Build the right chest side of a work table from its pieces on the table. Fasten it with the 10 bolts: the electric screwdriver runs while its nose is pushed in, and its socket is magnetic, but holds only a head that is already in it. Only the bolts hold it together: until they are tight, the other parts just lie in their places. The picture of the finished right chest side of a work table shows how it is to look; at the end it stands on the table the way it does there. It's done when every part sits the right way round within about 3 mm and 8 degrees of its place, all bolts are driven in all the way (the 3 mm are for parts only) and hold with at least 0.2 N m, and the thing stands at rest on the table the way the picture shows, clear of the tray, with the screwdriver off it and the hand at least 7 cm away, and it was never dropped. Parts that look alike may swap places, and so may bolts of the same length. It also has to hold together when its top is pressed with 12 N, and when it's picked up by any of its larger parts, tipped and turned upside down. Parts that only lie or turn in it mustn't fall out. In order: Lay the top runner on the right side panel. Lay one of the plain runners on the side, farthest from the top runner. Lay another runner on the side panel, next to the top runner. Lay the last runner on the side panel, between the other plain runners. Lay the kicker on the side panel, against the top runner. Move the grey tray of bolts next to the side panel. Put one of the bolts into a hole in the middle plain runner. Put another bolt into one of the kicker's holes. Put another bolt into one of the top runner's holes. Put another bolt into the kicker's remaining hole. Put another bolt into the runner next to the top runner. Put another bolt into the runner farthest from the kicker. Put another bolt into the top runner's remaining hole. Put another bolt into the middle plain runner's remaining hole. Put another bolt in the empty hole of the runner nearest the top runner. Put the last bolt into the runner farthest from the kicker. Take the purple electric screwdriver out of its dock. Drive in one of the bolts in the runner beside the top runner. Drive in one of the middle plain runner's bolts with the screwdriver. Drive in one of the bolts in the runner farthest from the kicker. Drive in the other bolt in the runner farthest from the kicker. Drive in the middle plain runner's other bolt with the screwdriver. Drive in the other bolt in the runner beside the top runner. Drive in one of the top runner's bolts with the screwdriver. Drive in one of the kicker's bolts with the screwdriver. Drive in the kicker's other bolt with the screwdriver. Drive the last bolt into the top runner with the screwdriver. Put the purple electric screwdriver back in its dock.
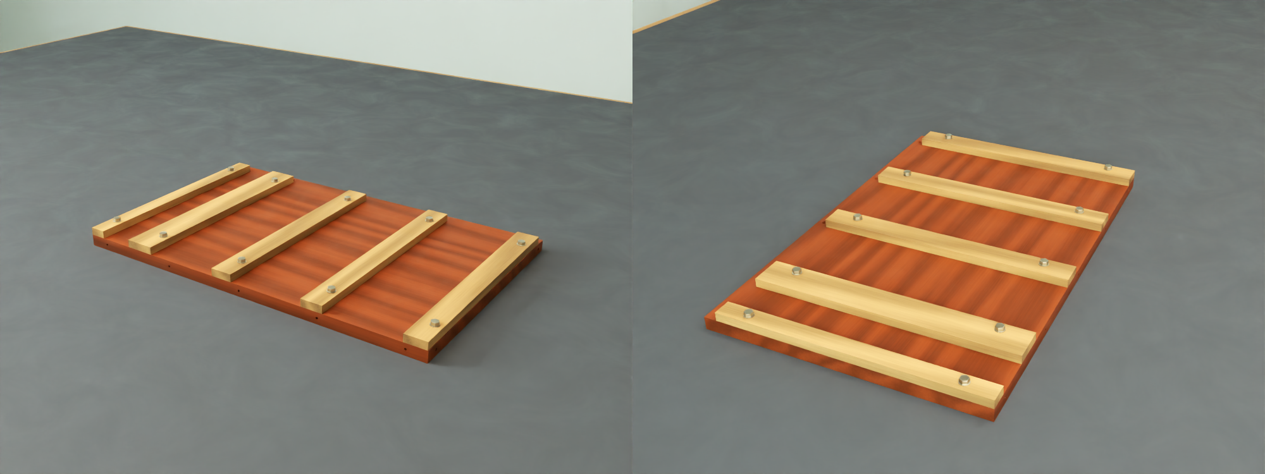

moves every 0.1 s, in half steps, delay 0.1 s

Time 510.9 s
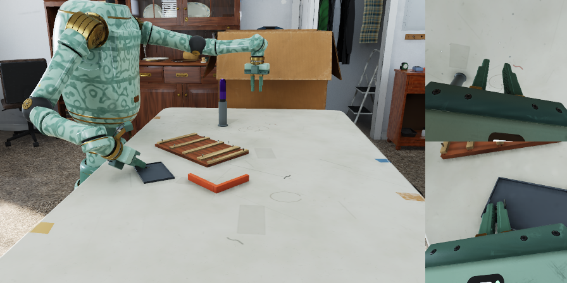C518 R445614537547562564580502440006e361569545 L557581696501600498592498462026e485529713

hold
R495502498
hold
hold
hold
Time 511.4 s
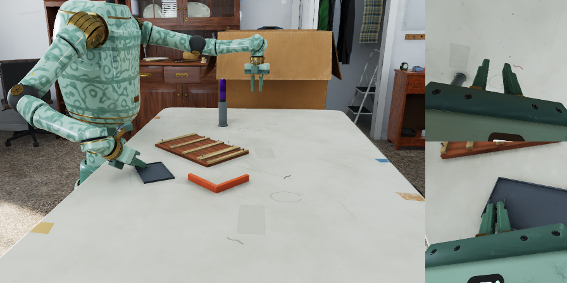C518 R445614537547562563580502440006e357557533 L557581696501600498592498462026e485529713

hold
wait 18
R499494503498498501500
R502470506496496502500
R507448512491490506500
R512450523483476511500
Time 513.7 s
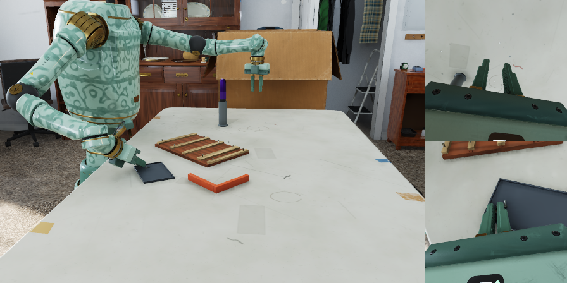C518 R445611538545563563581501441006e357556532 L557581696501600498592498462026e485529713

R516464530476466514500
R521480530469462515500e559460444
R522490532467458514500
R521496530465458510500
R522498528463458509500e580472463
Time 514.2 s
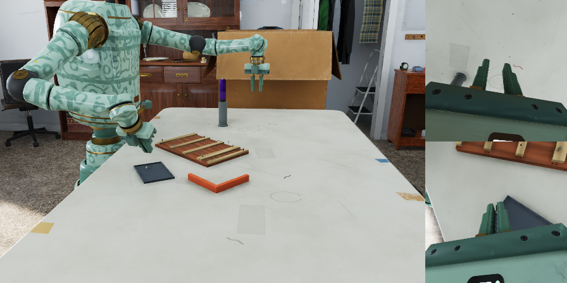C518 R449603546518581555595501468006e368544517 L557581696501600498592498462026e484529712

R524496527463460504500
R526496526462460502500
R527496528462458498500
R529496529464458495500e567546520
R534494530465458493500
